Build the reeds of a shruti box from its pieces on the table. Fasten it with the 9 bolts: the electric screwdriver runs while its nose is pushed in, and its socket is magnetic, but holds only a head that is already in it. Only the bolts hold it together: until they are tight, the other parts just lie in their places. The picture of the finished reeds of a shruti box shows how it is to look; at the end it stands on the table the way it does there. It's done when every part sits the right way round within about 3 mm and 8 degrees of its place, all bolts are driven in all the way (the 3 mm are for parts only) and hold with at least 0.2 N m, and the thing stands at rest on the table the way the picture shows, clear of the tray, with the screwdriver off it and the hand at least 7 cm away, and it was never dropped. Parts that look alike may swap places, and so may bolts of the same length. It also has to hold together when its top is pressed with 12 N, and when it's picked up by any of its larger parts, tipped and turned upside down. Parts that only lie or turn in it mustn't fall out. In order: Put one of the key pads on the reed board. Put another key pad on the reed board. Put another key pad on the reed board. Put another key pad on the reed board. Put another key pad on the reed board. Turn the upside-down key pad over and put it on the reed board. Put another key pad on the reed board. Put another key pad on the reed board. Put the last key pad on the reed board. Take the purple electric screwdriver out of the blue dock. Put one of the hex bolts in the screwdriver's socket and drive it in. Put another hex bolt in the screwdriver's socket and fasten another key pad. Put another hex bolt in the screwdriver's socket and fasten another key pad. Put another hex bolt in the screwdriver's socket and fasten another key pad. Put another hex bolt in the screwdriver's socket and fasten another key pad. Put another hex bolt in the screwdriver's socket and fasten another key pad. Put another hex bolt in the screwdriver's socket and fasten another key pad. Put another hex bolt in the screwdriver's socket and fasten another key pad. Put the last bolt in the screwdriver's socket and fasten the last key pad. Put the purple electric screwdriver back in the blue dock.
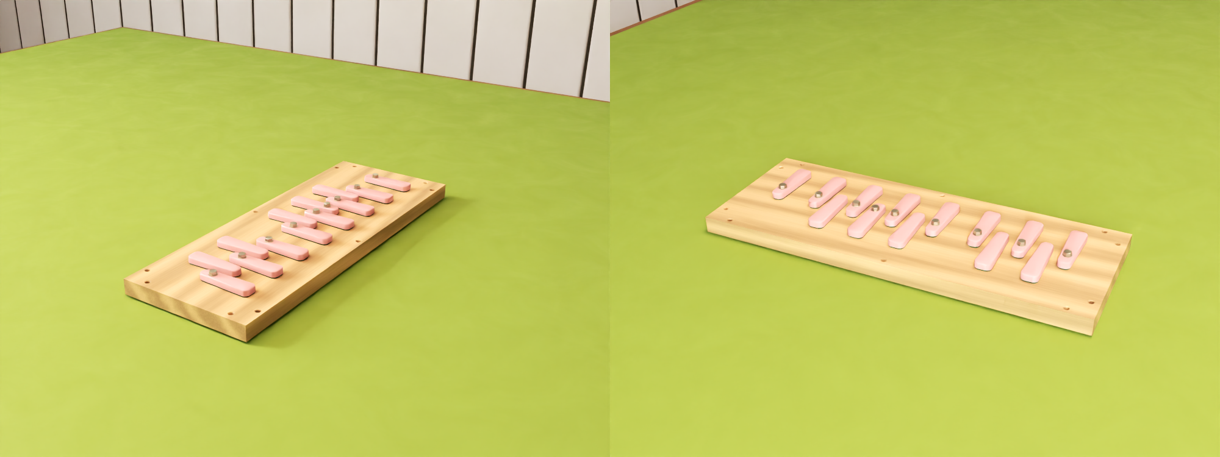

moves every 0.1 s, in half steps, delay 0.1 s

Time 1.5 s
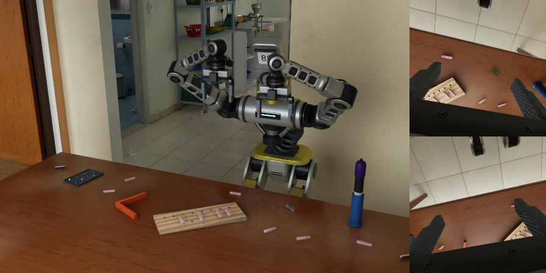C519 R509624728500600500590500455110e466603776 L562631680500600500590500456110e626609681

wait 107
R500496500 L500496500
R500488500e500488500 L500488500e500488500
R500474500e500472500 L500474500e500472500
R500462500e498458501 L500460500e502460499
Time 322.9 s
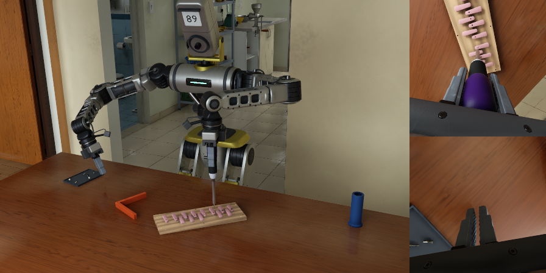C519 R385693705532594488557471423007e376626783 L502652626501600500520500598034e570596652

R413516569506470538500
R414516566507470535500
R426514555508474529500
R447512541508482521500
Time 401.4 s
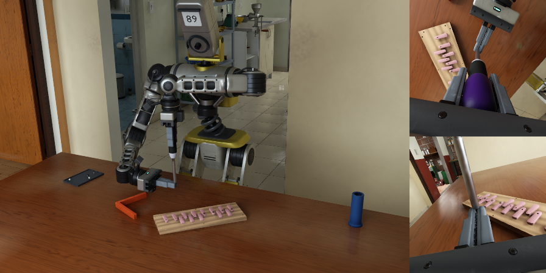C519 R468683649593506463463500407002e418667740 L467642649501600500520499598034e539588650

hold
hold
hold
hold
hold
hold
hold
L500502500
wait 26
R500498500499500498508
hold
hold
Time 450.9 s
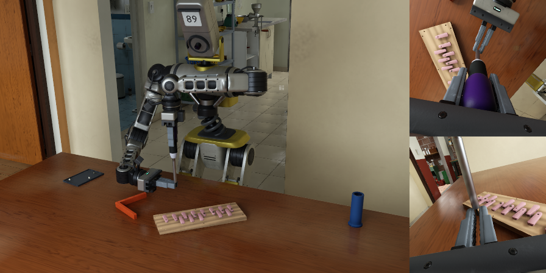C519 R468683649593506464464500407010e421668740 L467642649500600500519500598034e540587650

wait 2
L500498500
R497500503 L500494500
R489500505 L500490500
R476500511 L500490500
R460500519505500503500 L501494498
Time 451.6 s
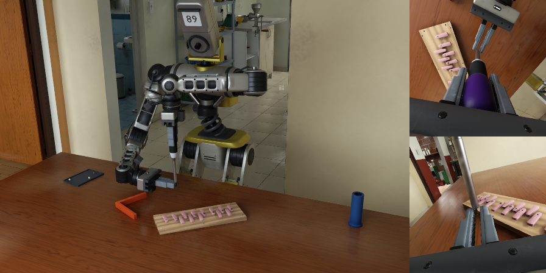C519 R467682649593505464464500407010e420668740 L467642649500600500519499598034e540587650

R443502528511502510500 L505500488
R428506540524504519500 L514510467
R419510553534504526503 L525520446
R412512559541506530503e428470555 L536528424
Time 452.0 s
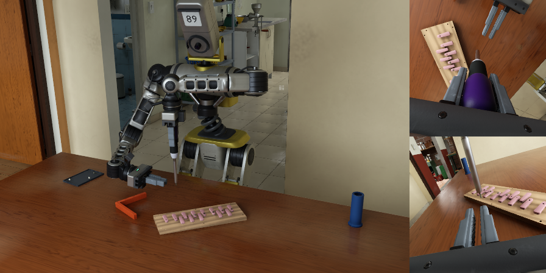C519 R456683655592515464462506408010e412667747 L469642646500600500519500598034e541588650

R411514561544510534497 L543532414
R409516562542512534500 L545532413
R409514564540512533500 L543530422
R409516564538514533500 L534520441
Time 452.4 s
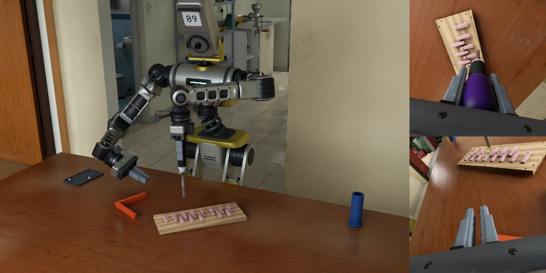C519 R437686668582547467452523415010e396659758 L477649629500600501519499598034e547593649

R410518566536516534500 L521512463
R410516566534518532500 L508504485
R410514566531520531503
R409514564531520531503 L500498500
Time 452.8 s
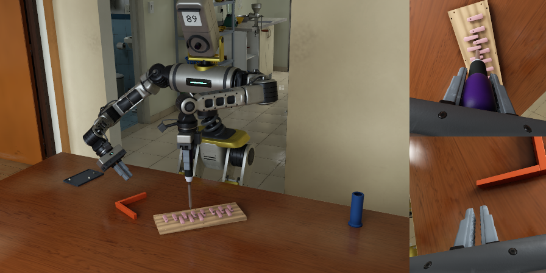C519 R418689682563573475436531430010e386648768 L482652620500600501519499598034e549595648

R407516564530520533497
R408516566526522535500
R408516568526522535500
R407516570524524535500
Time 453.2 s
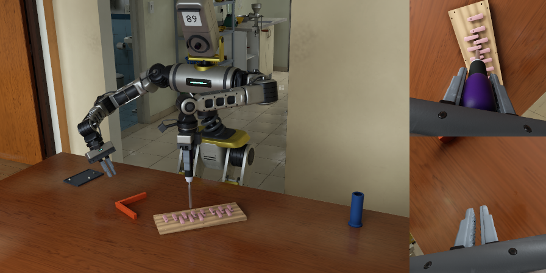C519 R398692696540590483419526447009e380639777 L482653620500600500519500598034e549595648

R407516568522524536500
R410518567519524534500
R419516561517522533503
R440514547511516526503
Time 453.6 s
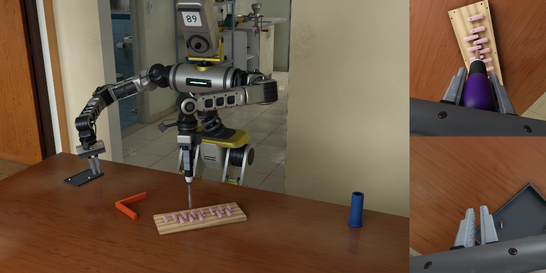C519 R378696711514599494406511466009e378631785 L482652620500600500519500598034e549595648

R462508529507510517497
R483504513504504507497
R495502503502502501503
R500500500500500500500
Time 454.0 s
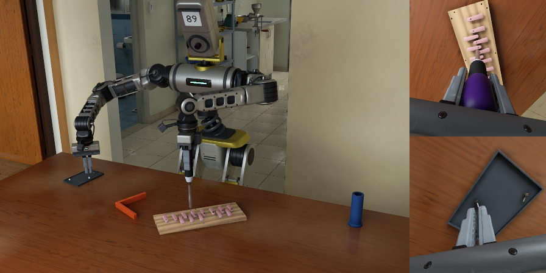C519 R369698718500600500403500475008e377628788 L482652620500600500519500598034e549595648

hold
hold
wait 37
R500504500
R502510499500502500500
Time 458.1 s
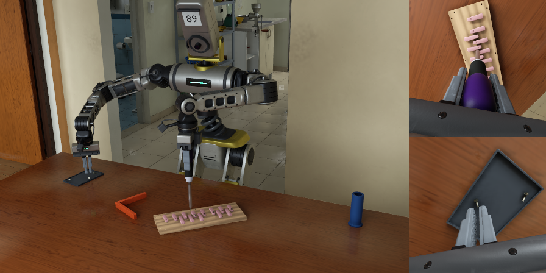C519 R369698718500600500403500475007e377628788 L482652620500600500519500598034e549595648

R502516499
R500520500500504500500
R500518500
R500516500
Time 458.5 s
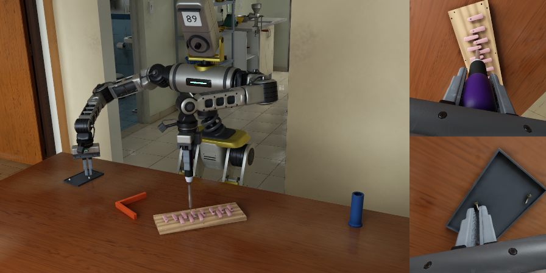C519 R369701718500600500403500477007e378629787 L482652620500600500519500598034e549595648

R500512500
R500508500
R500504500
hold
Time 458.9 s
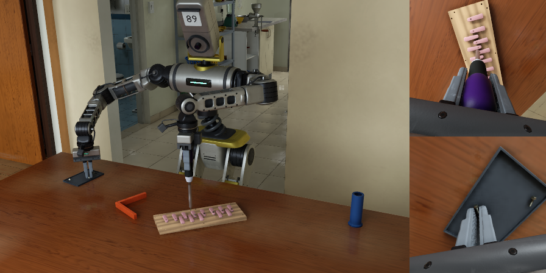C519 R369703718500600500403500477007e378630787 L482652620500600500519500598034e549595648

R500502500500500500497
hold
hold
hold
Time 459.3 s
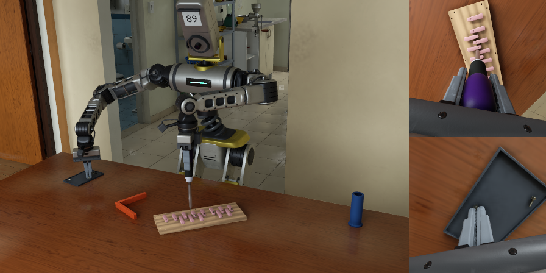C519 R369703718500600500403500477001e378630787 L482652620500600500519500598034e549595648

hold
hold
hold
hold
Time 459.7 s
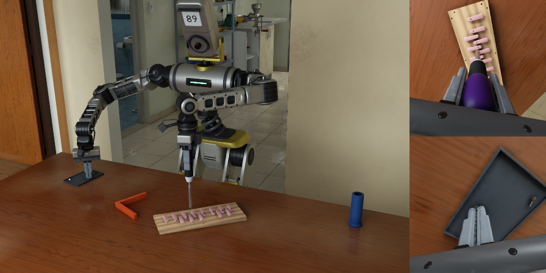C519 R369703718500600500403500477002e378631787 L482652620500600500519500598034e549595648

hold
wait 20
L498502501
L499510502
L497518503
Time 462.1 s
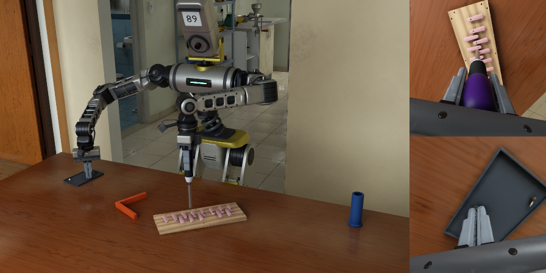C519 R369703718500600500403500477002e378631787 L482653620500600500519500598034e549595648

L496522501
L496518501
L498512501
L500506500
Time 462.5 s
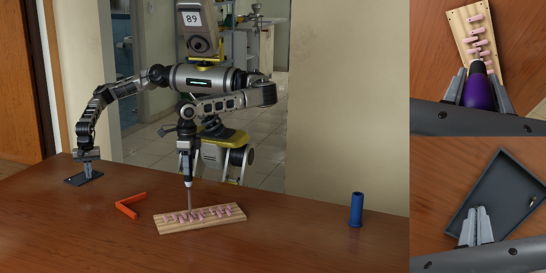C519 R369703718500600500403500477002e378631787 L481657620500600500519500598034e548597648

hold
hold
L501498502
hold
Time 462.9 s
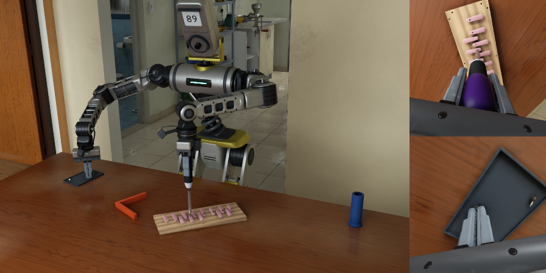C519 R369703718500600500403500477002e378630787 L482658620500600500519500598034e548598648

L499498502
hold
L496500501
hold
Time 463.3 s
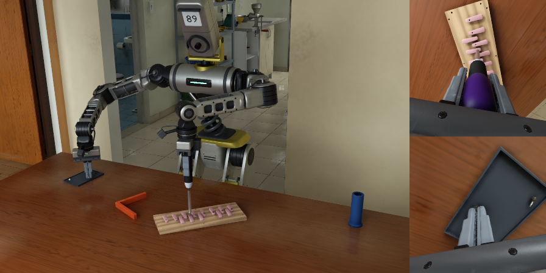C519 R369703718500600500403500477002e378631787 L481658621500600500519500598034e548598648

hold
L499498498
L499500498
L500500500
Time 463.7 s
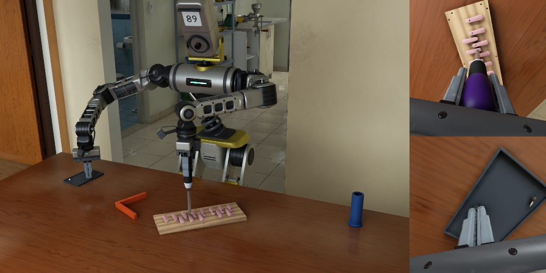C519 R369703718500600500403500477002e378631787 L481658620500600500519500598034e548598648

L501500502
hold
hold
hold
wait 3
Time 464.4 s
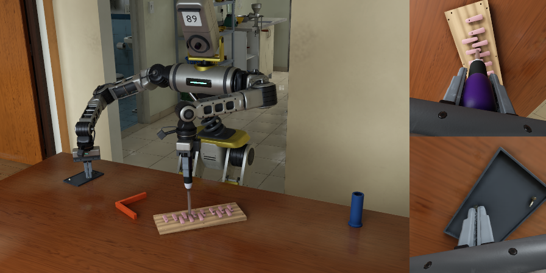C519 R369703718500600500403500477002e378631787 L481659621500600500519500598034e548598648

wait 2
L500500500
L499502498
L501504498
L501502498
L502500499
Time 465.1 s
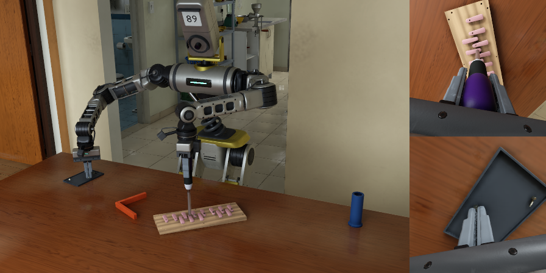C519 R369703718500600500403500477002e378631787 L481660620500600500519500598034e548599648

L502500501
L501500502
L499500502
hold
